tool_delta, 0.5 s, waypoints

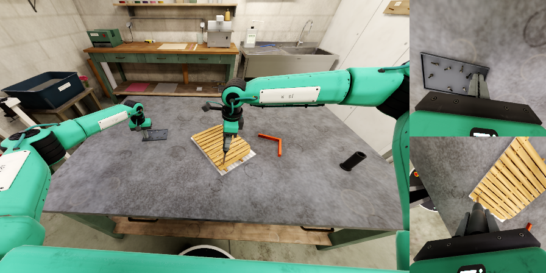R 92 398 391, 0 100 0, 12 0 99, 34. L -365 583 613, -1 100 5, -99 0 -16, 2. Base. Camera 599, 0 69 72, 100 0 0

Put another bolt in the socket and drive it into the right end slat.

R500499496500500500490 L500500503500500500499
